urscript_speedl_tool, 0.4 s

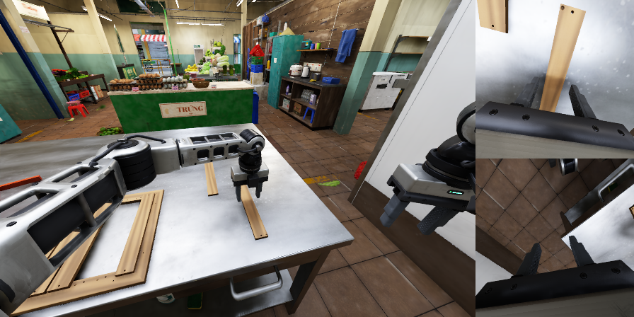R 333 280 201, 0 100 0, -97 0 26, 54. L 37 413 405, 0 100 0, 97 0 24, 58. Base. Head 11 33. Camera 1211, 0 54 84, 100 0 0

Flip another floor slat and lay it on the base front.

speedl(in_tool([0.000, 0.000, 0.000, 0.00, 0.00, 0.00]), a=5) # right
rq_move(129) # right
speedl(in_tool([0.001, 0.000, 0.045, 0.00, 0.00, 0.00]), a=5) # left
rq_move(120) # left
set_base([0.000, 0.000, 0.000])
set_head([0.00, 0.00])
